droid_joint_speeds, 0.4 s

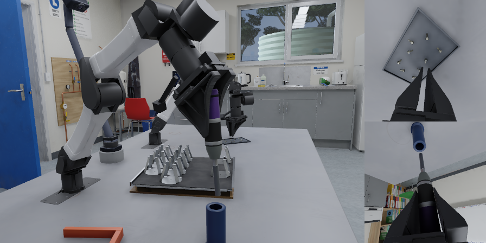R joints -17 42 23 78 90 0, 542 -448 242, 58 -18 -79, 29 96 0, 33. L joints -26 35 77 63 93 35, 431 460 34, 4 8 -100, -88 48 1, 10. Camera 672 -941 344, -34 93 -16, 94 34 -3

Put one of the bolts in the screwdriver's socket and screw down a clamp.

[0.00, -0.01, 0.08, 0.00, 0.00, 0.00, 0.69, 0.00, 0.00, 0.00, 0.00, 0.00, 0.00, 0.87]
